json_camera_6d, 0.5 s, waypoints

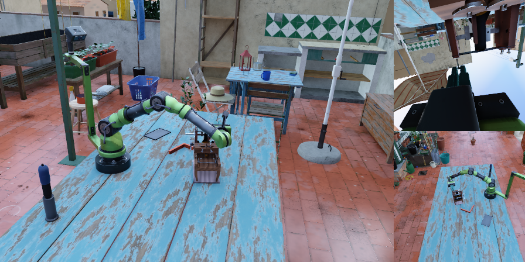R 98 -31 1519, -4 -32 95, -100 -1 -5, 6. Camera 811, 4 -92 -40
{"arm": {"position": [0.098, -0.031, 1.519], "rotation": [-0.028, 0.949, 0.315, -0.999, -0.013, -0.051], "gripper": 0.006}}

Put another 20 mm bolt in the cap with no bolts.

{"arm": {"position": [0.098, -0.029, 1.520], "rotation": [-0.033, 0.949, 0.314, -0.998, -0.016, -0.057], "gripper": 0.000}}
